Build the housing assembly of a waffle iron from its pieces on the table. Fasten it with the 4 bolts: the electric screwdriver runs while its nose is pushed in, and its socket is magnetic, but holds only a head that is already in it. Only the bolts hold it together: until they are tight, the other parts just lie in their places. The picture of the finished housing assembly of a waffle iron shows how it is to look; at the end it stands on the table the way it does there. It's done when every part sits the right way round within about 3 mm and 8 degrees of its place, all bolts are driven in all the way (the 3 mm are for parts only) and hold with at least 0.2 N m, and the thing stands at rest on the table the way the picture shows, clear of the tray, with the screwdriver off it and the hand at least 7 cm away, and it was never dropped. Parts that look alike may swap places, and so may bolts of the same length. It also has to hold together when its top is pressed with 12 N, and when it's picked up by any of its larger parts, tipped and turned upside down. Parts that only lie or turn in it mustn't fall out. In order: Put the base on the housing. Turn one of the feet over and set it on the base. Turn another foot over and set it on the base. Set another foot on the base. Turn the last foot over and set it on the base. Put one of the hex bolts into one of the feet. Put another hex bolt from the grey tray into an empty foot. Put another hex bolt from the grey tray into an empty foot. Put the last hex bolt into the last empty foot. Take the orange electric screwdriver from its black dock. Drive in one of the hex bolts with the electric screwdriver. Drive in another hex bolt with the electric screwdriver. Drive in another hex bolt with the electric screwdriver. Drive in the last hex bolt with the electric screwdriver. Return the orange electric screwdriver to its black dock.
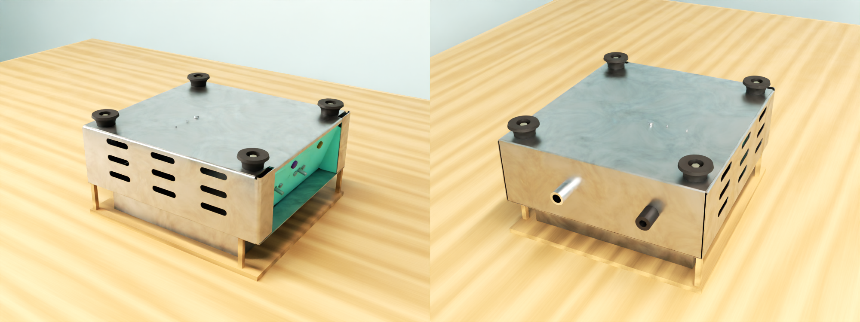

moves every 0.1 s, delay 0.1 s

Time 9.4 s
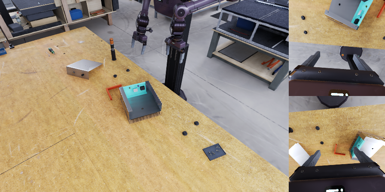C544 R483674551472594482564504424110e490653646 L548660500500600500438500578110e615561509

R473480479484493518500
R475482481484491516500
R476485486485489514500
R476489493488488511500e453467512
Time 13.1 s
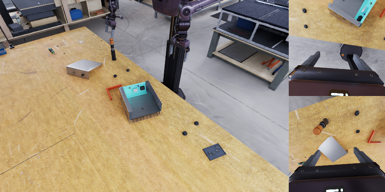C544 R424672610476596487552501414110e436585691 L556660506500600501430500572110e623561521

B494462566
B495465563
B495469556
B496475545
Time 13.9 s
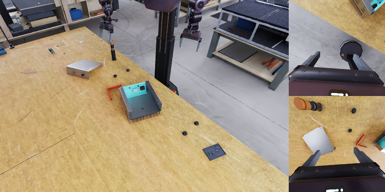C544 R421672591481596480575501434110e408585670 L578659531500600500412500548110e638561565

B489483536
B484475550
B481470559
B480468564
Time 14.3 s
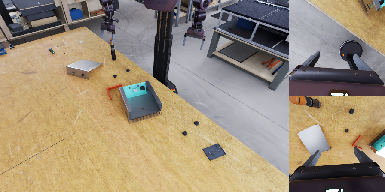C544 R425672585483596478582502443110e401585662 L588660544500600501407500537110e644562591

B481468566
B482469562
B485474554
B488480542
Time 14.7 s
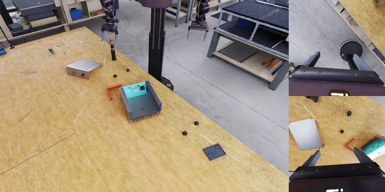C544 R431672578488596475592501461110e394585648 L599659570500600500402500518110e645561624

B492487527
hold
hold
hold
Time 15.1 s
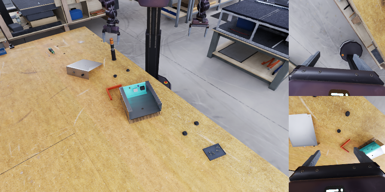C544 R433672575490596474594501467110e392585644 L601659579500600500401500511110e644561632

hold
hold
hold
hold
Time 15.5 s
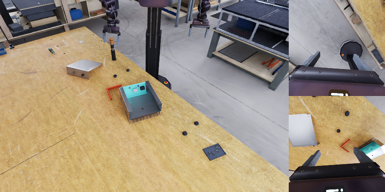C544 R434672575490596474594501467110e392585644 L602660578500600500401500511110e645562632

hold
hold
hold
hold
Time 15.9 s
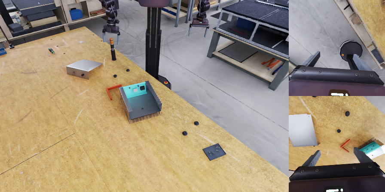C544 R434672575490596474594501467110e392585644 L602660578500600500401500511110e644561632

hold
hold
hold
hold
